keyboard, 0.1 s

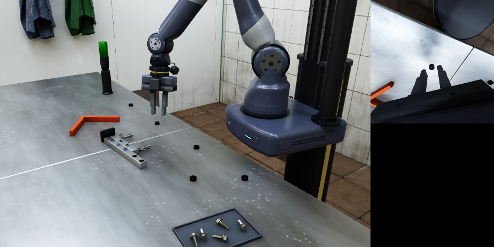R -92 413 1082, -5 98 -17, 95 -1 -31, 27. Base. Camera 1218, 0 39 92, 100 0 0

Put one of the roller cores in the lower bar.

> f2
